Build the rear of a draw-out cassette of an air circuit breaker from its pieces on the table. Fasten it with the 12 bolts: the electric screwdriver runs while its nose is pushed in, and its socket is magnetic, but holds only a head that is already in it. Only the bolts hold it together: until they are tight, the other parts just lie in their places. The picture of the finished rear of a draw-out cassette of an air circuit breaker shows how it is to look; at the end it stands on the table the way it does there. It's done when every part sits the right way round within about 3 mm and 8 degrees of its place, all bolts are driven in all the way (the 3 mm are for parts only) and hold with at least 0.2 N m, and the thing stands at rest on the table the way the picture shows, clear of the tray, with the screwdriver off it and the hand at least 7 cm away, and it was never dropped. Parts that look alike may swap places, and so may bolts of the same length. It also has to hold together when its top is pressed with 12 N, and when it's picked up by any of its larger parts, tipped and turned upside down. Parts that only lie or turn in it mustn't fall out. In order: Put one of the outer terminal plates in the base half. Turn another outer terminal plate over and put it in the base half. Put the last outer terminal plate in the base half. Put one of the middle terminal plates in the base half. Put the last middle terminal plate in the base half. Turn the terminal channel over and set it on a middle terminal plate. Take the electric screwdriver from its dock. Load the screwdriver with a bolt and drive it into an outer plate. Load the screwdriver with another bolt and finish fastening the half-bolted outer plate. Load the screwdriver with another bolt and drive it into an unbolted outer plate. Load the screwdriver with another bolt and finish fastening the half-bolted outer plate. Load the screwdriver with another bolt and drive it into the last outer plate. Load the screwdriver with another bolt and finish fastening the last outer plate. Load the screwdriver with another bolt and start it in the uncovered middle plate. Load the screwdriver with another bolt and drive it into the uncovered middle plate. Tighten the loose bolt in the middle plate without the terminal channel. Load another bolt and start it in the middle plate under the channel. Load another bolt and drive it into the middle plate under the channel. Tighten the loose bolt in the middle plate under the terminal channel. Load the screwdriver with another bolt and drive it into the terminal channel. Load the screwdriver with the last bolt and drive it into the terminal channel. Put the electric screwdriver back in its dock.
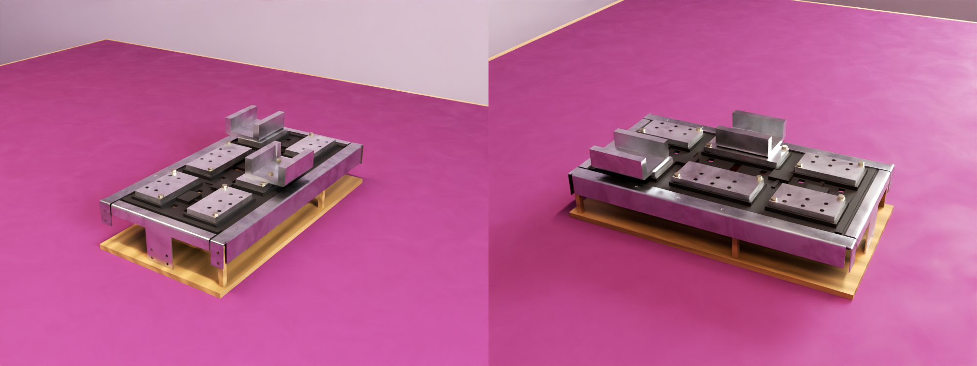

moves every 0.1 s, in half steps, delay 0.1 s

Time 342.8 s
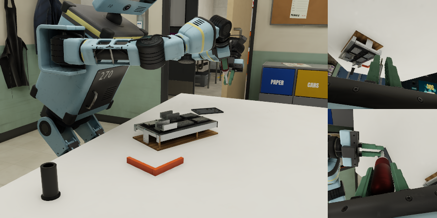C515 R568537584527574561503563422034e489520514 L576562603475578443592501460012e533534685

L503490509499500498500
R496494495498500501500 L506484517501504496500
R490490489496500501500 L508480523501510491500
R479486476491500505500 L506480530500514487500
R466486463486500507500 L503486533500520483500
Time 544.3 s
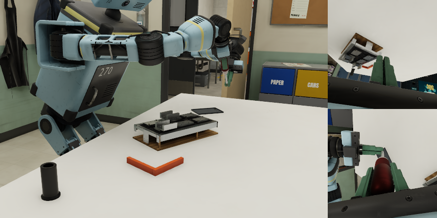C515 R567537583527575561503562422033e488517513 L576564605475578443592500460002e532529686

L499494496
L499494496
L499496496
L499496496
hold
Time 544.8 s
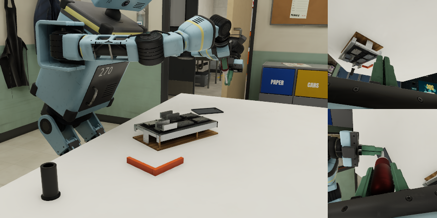C515 R567537583527575561503562422033e488517513 L576563604475578443592500460002e532529686

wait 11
L497498499
L496498499
L494500500
hold
R501500502501500497500 L497498499
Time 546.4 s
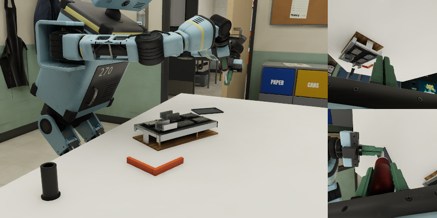C515 R567537583526575561503563422033e488517513 L575563604475578443592500460002e532529687

L499494498
L500492494
L497490492
L497490491
hold
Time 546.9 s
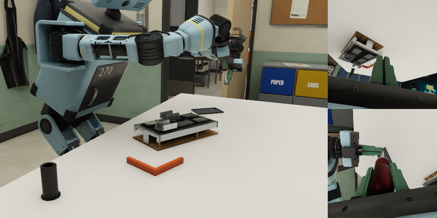C515 R567537583527574561503563422033e488517513 L575562604475579444592500460002e532529686

L496492495498500501500
L497498499
R501504504 L501502502
L500502500
L500500500
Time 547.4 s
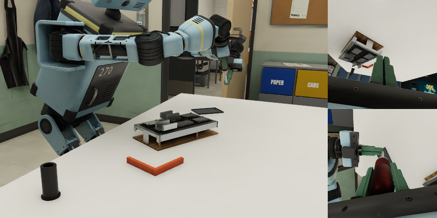C515 R567537583527574561503563422033e488517513 L575562604475579443592500460001e532529686

hold
hold
hold
hold
hold
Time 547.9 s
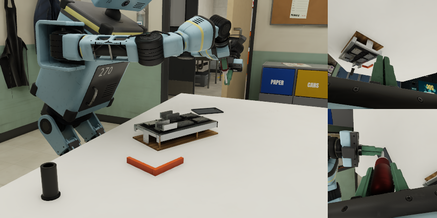C515 R567537583527574561503563422033e488517513 L575562604475578443592500460001e532529686

hold
hold
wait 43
L499500498500500500514
L499500498500500500511
hold
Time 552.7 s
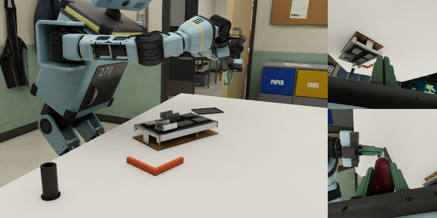C515 R567537583527574561503563422033e488517513 L575562604475579443592500460002e532529686

R500498500500500500500
hold
L502496506
L504490511
R496494495 L507482521503498501500
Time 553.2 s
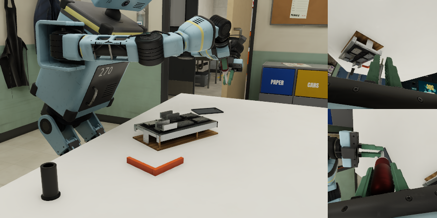C515 R567537583527575561503563422033e488517513 L575562604475578443592500460012e532529686

R492490488498500501500 L508482533508494504500
R480486475494500502500 L509486548513490508500
R465484468489500506500 L506496559519486510500
R446486456482500509500 L503512567523484511500
R429488449478500510500 L498528571526482512500
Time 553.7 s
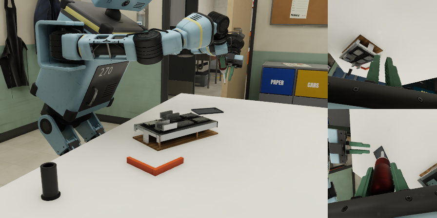C515 R563535579525578557502559419033e486515508 L577558614475582448594508467012e531525689

R417494447477500513500 L494538568526480512500
R411502447475500513500 L493546564527480511500
R408508450473500514500 L490550561527480511500
R407512453473500514500 L490552561527478510500
R407514455473498514500 L490556557526478508500
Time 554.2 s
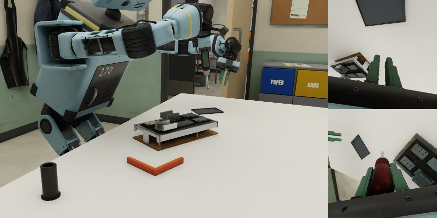C515 R542535564517591538496539408033e479509493 L576569632473590465596525489012e527525696

R407518455473498514500 L490558550528478507500
R410522456473500514500 L492560543527478505500
R412526457473500514500 L493564541527478503500
R421532464475500513500 L493566534525480504500
R433538473478500510500 L495564527520482503500
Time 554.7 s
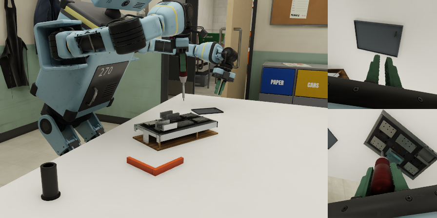C515 R517540552506599513494514401033e471506483 L573585646473595482594530517012e525528699

R451540481486500507500 L498554518515486501500
R469540490491500505500 L500544511511492500500
R483534495495500504500 L499530504
R493528498 L498516501502498499500
R498520501 L500506500
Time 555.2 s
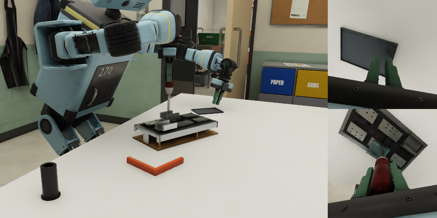C515 R506551547501600500493500400033e469508480 L572599650472596491591529530012e525532698

R500512500 L500502500500500500500
R500504500
R500500500
hold
hold
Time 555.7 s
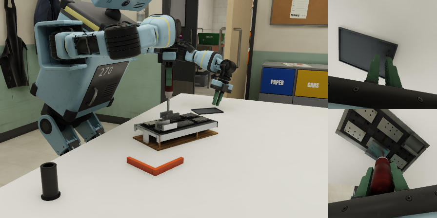C515 R506554547500600500493500400033e469510480 L572599650472596491591529531012e525532698

hold
hold
hold
hold
hold
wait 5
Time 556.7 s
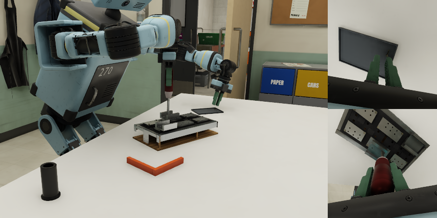C515 R506554547500600500493500400033e469510480 L572599650472596491591529531012e525532698

hold
hold
hold
hold
hold
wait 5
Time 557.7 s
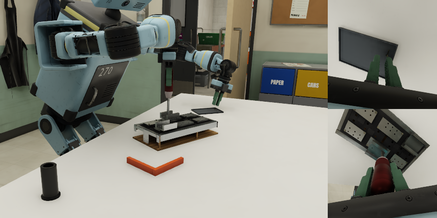C515 R506554547500600500493500400033e469510480 L572599650472596491591529531012e525532698

hold
hold
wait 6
L499502503
L495508510
L493512517
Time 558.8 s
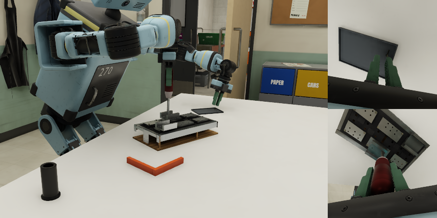C515 R506554547500600500493500400033e469510480 L572600650472596491591529531012e525532698

L493514522
L495514517
L496514508
L498512501
L500508500
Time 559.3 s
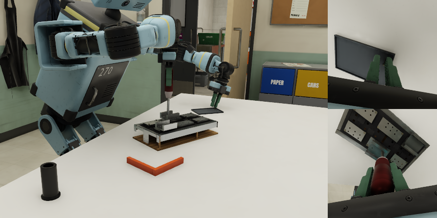C515 R506554547500600500493500400033e469510480 L570603654472596491591529531012e523533700

L500504500
L503502501
L503502501
L503502501501500496500
L502504499504500488500
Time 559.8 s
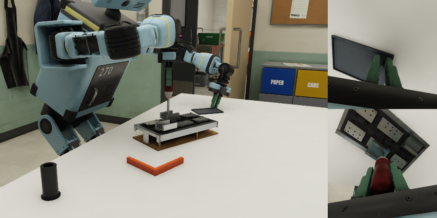C515 R506554547500600500493500400033e469510480 L571604654472596491591529531012e523533700

R500500500 L502506499507500478500
L500508500509500471500
R500502500 L500506500509500471500e483484525
R500502500 L500504500506500476500
R500502500 L500502500503500484500
